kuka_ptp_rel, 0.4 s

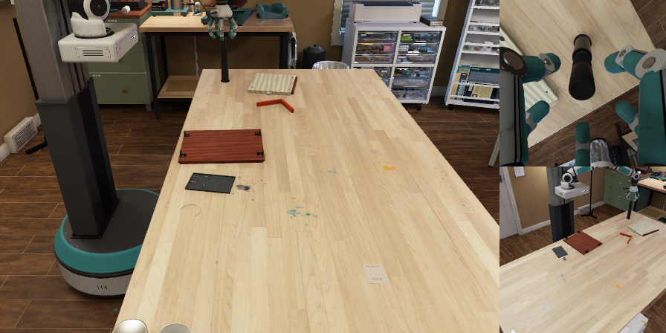R joints -52 60 54 0 65 -35, 501 563 1003, 1 0 -100, 4 100 0, 81, tips 0 -49 147, 46 -15 147, 28 39 146, -28 39 147, -46 -15 147. Torso joints 775. Base. Camera 683 -1569 1505, -2 86 -52, 100 2 0

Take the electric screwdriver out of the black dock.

PTP_REL {A1 -0.02, A2 4.09, A3 -0.22, A4 -0.02, A5 -3.86, A6 0.06}
GRIP(21.7)
SET_thumb({thumb_x 0.0, thumb_y 22.7, thumb_z -6.7})
SET_index({index_x -31.5, index_y 10.5, index_z -11.4})
SET_middle({middle_x -19.0, middle_y -26.0, middle_z -10.8})
SET_ring({ring_x 19.8, ring_y -26.9, ring_z -11.4})
SET_little({little_x 32.1, little_y 10.5, little_z -11.8})
